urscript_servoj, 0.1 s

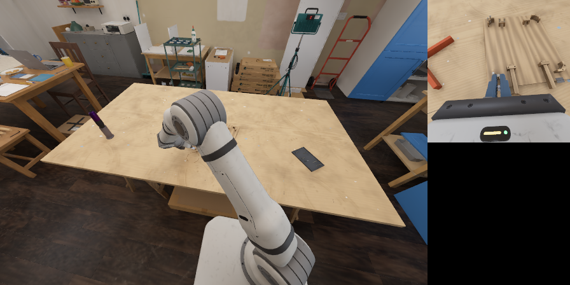R joints -54 43 99 -67 48 -59, 535 393 58, 66 -25 -71, -30 -95 6, 6. Torso joints 405. Base. Head 10 48. Camera 1 165 675, 66 12 -74, 18 -98 0
servoj([-0.9396, 0.7448, 1.7314, -1.1697, 0.8384, -1.0249])
rq_move(241)
set_torso([0.405])
set_base([0.000, 0.000, 0.0000])
set_head([0.1824, 0.8363])

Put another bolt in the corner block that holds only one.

servoj([-0.9332, 0.7562, 1.7074, -1.1522, 0.8522, -1.0479])
rq_move(255)
